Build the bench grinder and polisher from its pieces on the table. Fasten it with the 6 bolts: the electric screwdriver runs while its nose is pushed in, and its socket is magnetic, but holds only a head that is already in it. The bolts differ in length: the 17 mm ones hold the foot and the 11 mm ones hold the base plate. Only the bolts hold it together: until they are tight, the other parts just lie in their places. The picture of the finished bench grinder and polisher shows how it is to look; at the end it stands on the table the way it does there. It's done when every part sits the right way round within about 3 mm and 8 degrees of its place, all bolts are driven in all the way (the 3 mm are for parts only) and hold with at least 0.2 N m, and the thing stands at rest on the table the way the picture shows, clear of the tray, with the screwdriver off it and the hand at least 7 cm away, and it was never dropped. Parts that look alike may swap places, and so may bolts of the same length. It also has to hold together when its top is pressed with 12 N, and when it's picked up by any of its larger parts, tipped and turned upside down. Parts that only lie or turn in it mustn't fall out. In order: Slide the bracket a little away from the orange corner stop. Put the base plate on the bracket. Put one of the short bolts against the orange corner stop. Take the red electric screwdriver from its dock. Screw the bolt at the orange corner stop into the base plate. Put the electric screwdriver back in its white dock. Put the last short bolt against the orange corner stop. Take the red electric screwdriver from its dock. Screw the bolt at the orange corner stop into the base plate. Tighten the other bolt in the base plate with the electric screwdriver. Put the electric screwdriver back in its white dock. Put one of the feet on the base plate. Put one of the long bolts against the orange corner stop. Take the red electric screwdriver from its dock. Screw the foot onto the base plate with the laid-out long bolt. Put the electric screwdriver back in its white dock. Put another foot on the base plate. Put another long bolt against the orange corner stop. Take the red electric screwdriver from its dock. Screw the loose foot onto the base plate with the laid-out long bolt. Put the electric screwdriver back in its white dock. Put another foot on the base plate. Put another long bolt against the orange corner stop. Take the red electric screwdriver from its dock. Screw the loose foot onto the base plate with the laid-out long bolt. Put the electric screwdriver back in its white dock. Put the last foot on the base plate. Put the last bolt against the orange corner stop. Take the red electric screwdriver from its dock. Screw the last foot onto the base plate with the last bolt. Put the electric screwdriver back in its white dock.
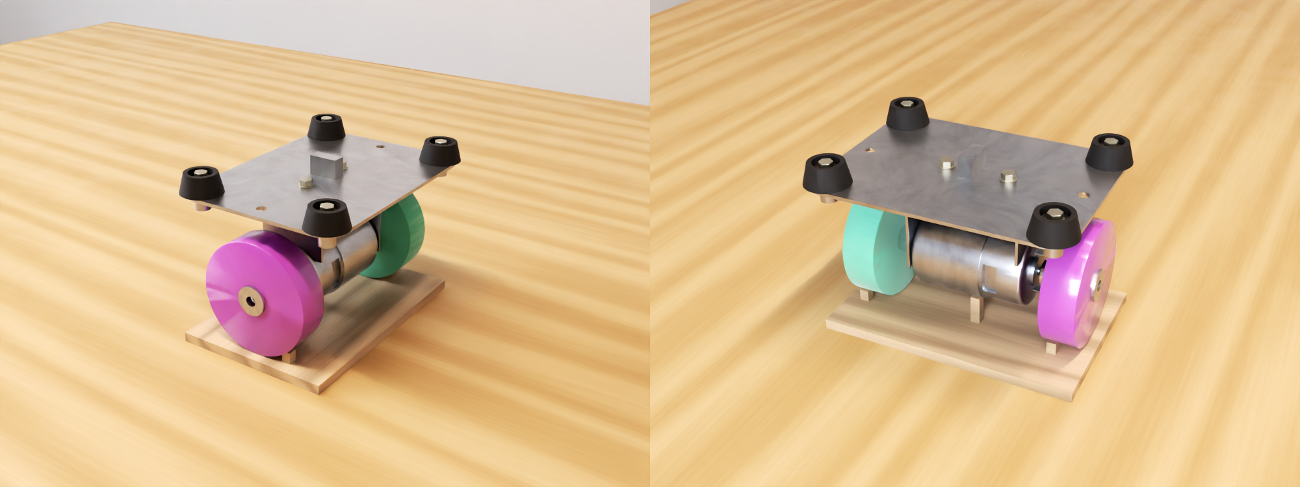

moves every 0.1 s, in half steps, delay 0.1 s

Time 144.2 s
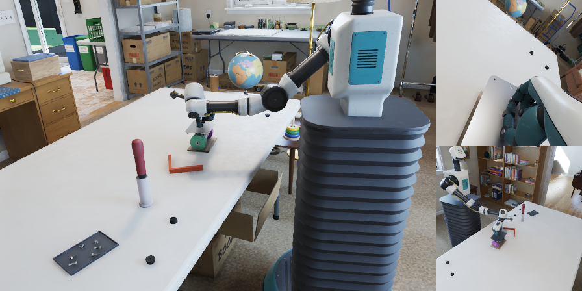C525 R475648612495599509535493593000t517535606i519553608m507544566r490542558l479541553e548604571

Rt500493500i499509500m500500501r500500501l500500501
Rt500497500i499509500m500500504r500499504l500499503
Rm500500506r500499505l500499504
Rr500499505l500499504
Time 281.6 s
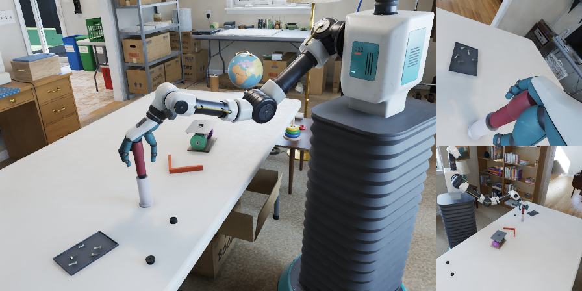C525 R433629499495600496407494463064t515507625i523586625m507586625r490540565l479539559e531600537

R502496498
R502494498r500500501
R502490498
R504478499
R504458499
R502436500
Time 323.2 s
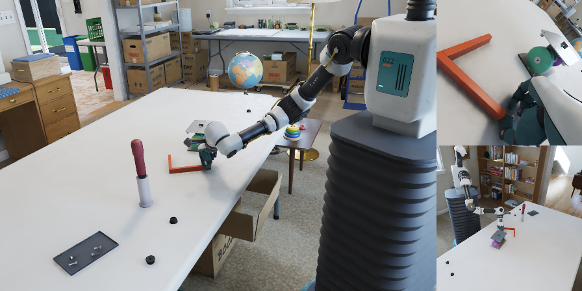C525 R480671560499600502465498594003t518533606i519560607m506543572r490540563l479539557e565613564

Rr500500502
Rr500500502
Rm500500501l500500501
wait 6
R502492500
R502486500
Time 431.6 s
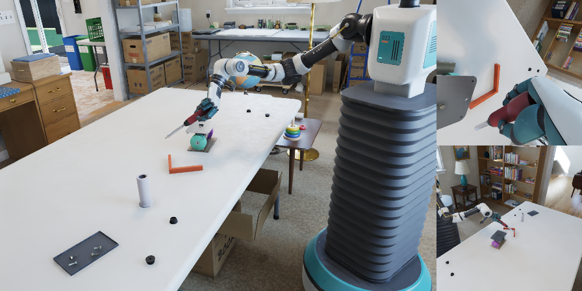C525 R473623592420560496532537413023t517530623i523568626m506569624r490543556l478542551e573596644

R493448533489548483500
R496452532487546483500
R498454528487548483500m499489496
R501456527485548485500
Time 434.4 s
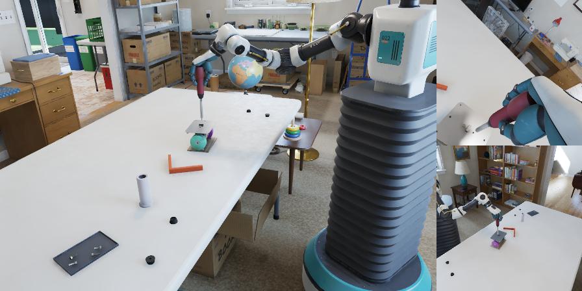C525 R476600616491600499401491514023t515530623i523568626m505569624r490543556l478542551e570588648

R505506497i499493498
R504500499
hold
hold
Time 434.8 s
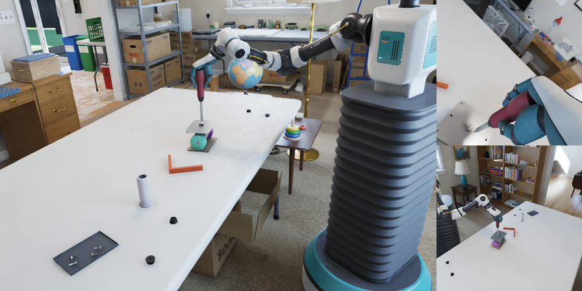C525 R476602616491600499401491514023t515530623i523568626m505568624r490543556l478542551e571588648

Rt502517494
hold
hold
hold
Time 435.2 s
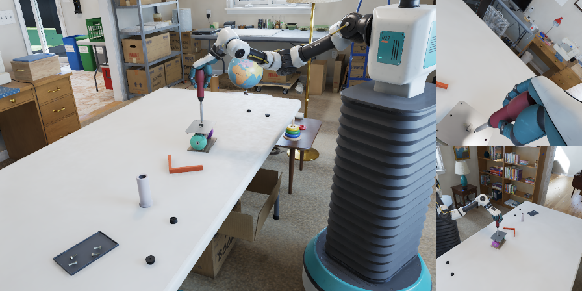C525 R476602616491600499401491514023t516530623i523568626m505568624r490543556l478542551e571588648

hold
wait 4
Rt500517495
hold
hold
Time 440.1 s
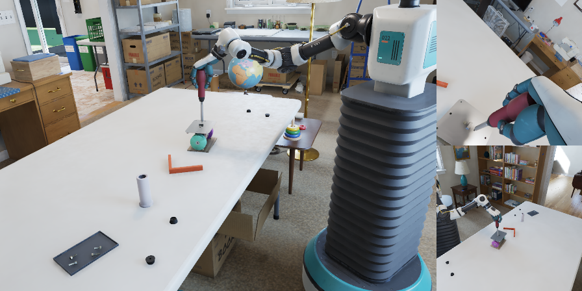C525 R477603617491600499401491514023t517530624i523568625m507568624r490543556l478542551e572586652

hold
R502498500
R504498499
R504498499
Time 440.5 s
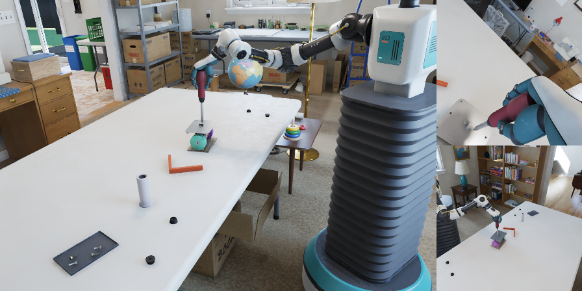C525 R477604617491600499401491514023t517530624i523568625m507568624r490543556l478542551e572587652

R502496498
R502498498i499494498
R502494498t500518494
hold
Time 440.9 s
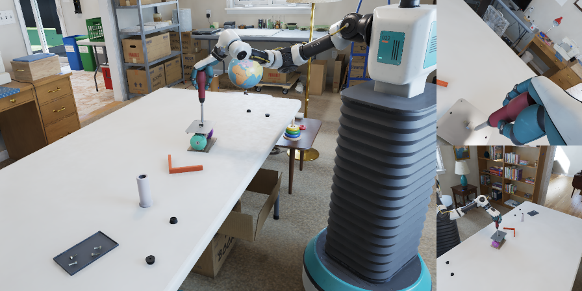C525 R477604617491600499401491514023t517530624i523568625m507568624r490543556l478542551e572587652

hold
hold
hold
Ri499494499
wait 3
Rm499490496
R504492499
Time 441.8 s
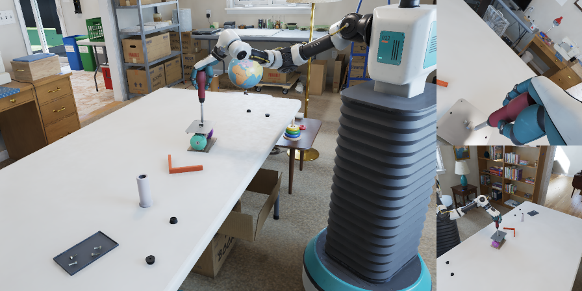C525 R477604617491600499401491514023t517530624i523568625m506568624r490543556l478542551e572587652

R504490499
hold
R502490500
hold
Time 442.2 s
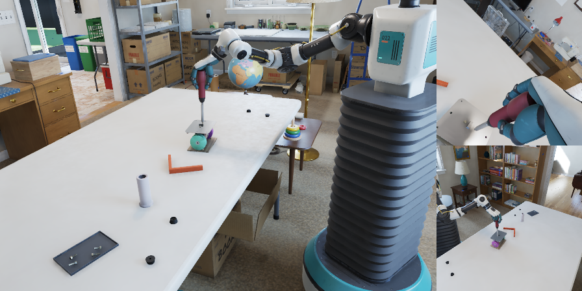C525 R477603617491600499401491514023t517530624i523568626m506568624r490543556l478542551e572586652

hold
hold
hold
Rt499518494
R500494498500500498500
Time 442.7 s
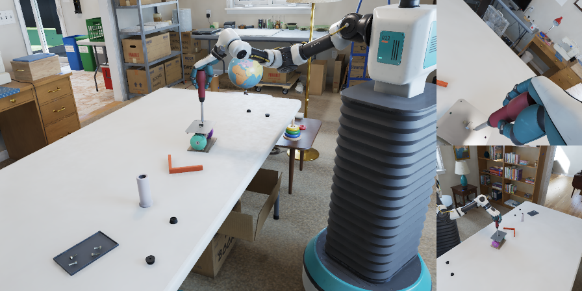C525 R477603617491600499401491514023t517530624i523568626m506568624r490543556l478542551e572586652

R496494497503500496500
R495494493503500496500
R498492491503500496500
hold
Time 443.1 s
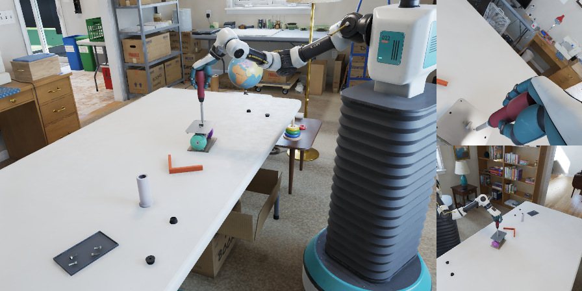C525 R476603616494600500401494514023t516530623i523568626m506568624r490543556l478542551e570590646

R502494498502500498500
hold
hold
Rt501518494
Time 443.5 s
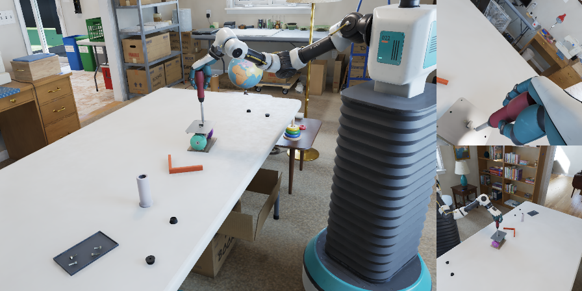C525 R476603616495600501401495514023t516530623i523568626m506568624r490543556l478542551e569590644

hold
hold
hold
hold
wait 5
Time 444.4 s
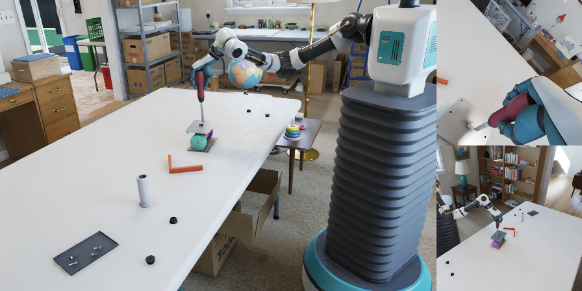C525 R476603616495600501401495514023t516530623i523568626m506568624r490543556l478542551e569590644

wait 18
R503494496
hold
R503494496
R503494496
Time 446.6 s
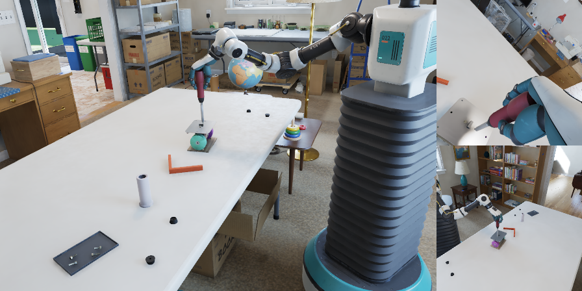C525 R476603616495600501401495514023t516530624i523568626m506568624r490543556l478542551e569591644

R501494496
R501494496
hold
R504496499
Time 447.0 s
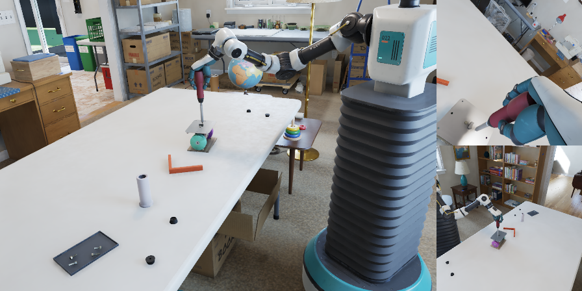C525 R476604615495600501401495514023t516530624i523568626m506568624r490543556l478542551e569591642

R504498501
R502498500
hold
R502496498
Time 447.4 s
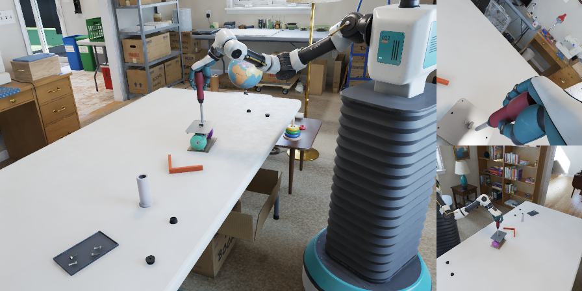C525 R475604615495600501401495514023t516530624i523568626m506568624r490543556l478542551e569592642

hold
R502498498
R502498498
R502498498
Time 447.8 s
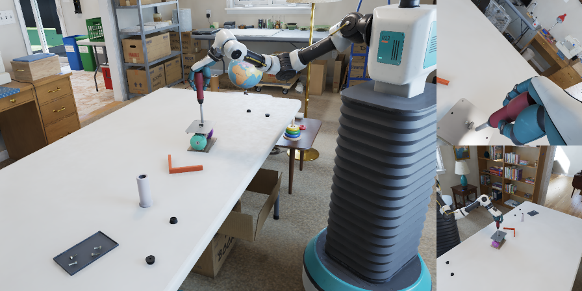C525 R475605615495600501401495514023t516530623i523568626m506568624r490543556l478542551e569592642

R504498499
R504498499
R504498501
R504494501
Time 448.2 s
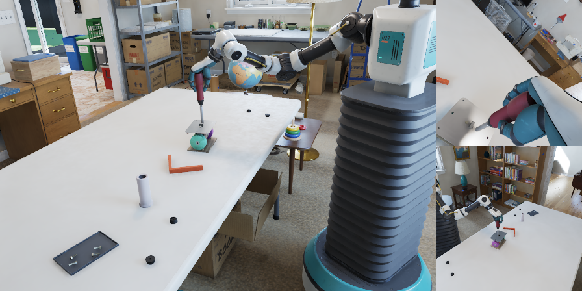C525 R475606615495600501401495514023t516530623i523568626m506568624r490543556l478542551e569592642

hold
R502494498
hold
hold
hold
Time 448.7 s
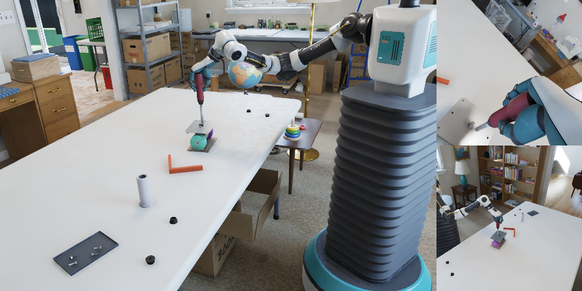C525 R475606615495600501401495514023t516530623i523568626m506568624r490543556l478542551e569592642

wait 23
Rt501522492i499491498m500488496
R502500498t502527489i499488497m500486495
R502504498t502528488m500485494
R504508501t502530488i498486496m500483494
R504508501t502529488i498485496
hold
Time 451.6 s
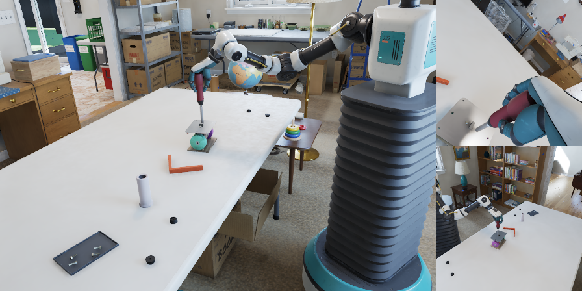C525 R475606615494600501401494514022t516531623i524567626m506568624r490543556l478542551e570592642

R502506498i498486496
hold
hold
R504506501
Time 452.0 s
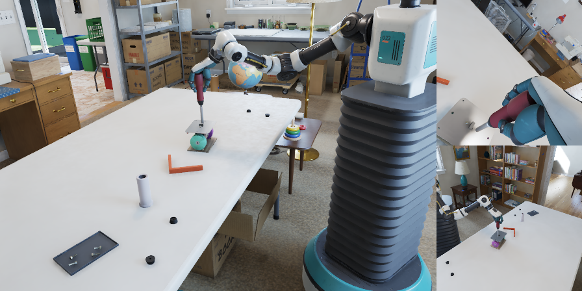C525 R475606615494600501401494514022t516531623i524567626m506568624r490543556l478542551e570593642

hold
hold
R502506498
hold
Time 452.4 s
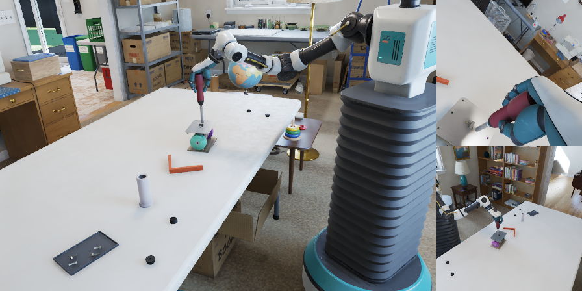C525 R475607615494600501401494514022t516531623i524567626m506568624r490543556l478542551e570592643

Rt503529487
hold
hold
Rt503529488
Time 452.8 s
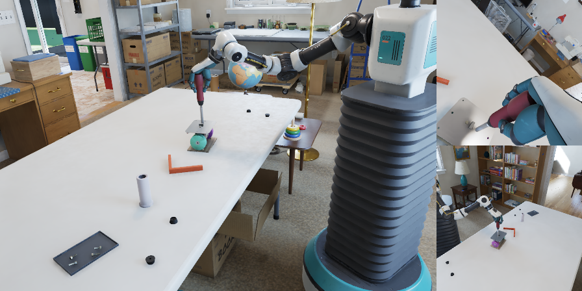C525 R475607615494600501401494514022t516531623i524567626m506568625r490543556l478542551e570593643

hold
R502506498
hold
hold
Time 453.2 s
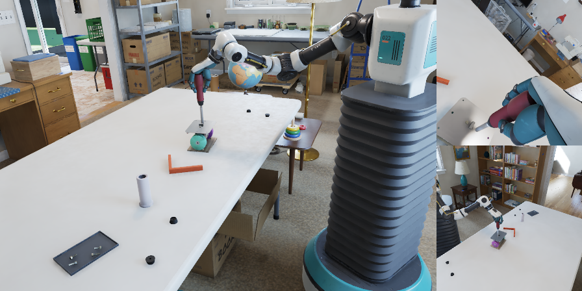C525 R475607615494600501401494514022t516531623i524567626m506568624r490543556l478542551e570593642

R504506499
Rm500483493
hold
R502506498
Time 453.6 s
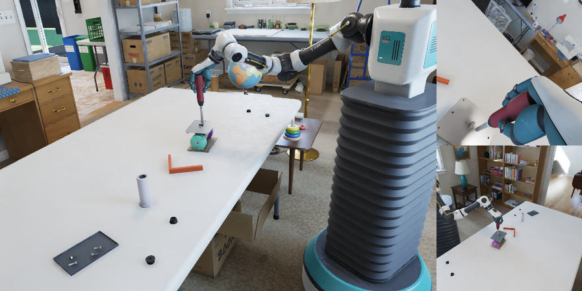C525 R475607615494600501401494514022t516531623i524567626m507568624r490543556l478542551e570593643

hold
R502506498
hold
hold
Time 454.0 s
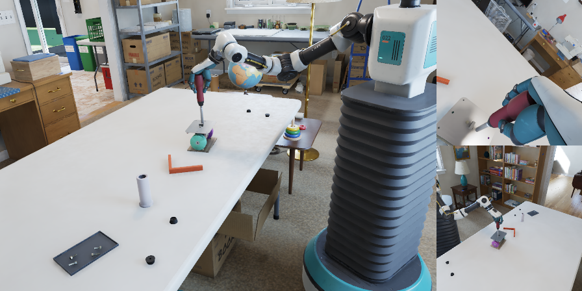C525 R475607615494600501401494514022t512531623i524565625m508570625r490543556l478542551e570593642

R502506500t508530488i498489497m498481493
Rt510529488
Rt514530487
Rt511530487m499480492
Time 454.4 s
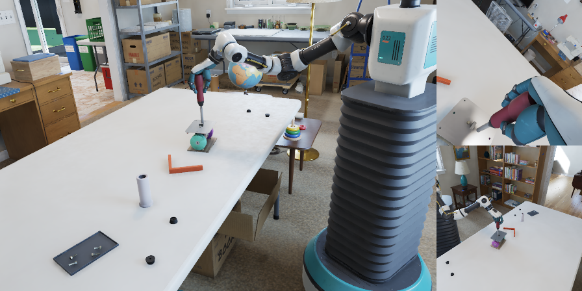C525 R475607615494600501401494513022t517531623i524566626m506568625r490543556l478542551e570593643

R504506499t505530487i497487496m500482493
Rt501530487
Rm499484493
Rt499530487
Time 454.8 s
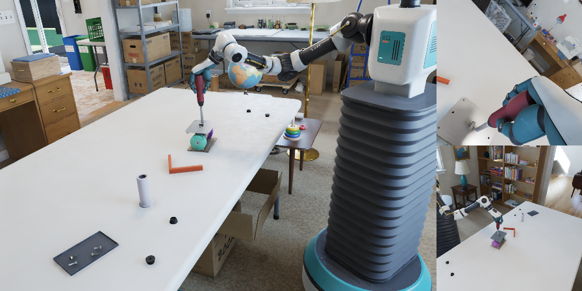C525 R475607615494600501401494514021t521531623i523567626m506567624r490543556l478542551e570593643

hold
hold
hold
Rt499529487
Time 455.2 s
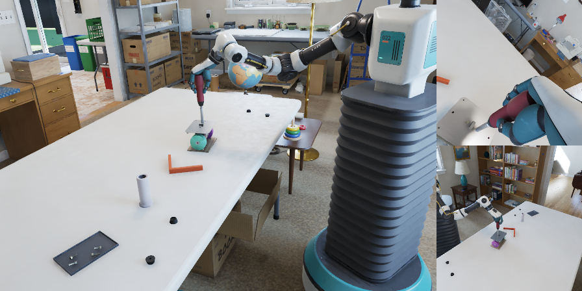C525 R475607615494600501401494514021t520531623i523567626m505567624r490543556l478542551e570593643

Ri499486496
hold
Rt499529488
hold
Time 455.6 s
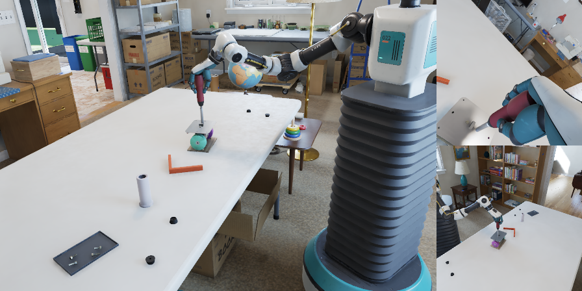C525 R475607615494600501401494514021t519531623i523567626m505567624r490543556l478542551e570593643

hold
Rt499529488
hold
Rt498529488
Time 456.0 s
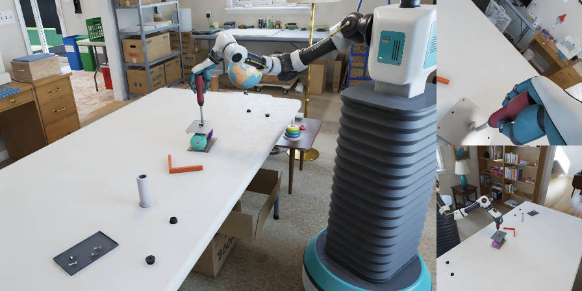C525 R475607615494600501401494514021t518531623i523567626m505567624r490543556l478542551e570593643

hold
hold
Ri498487496
hold
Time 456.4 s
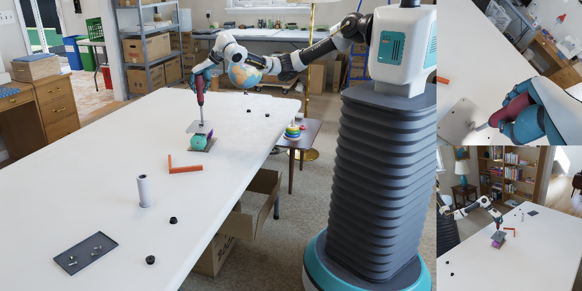C525 R475607615494600501401494514022t517531623i523567625m505568625r490543556l478542551e570593643

hold
Rt500528488
hold
Rt500529488
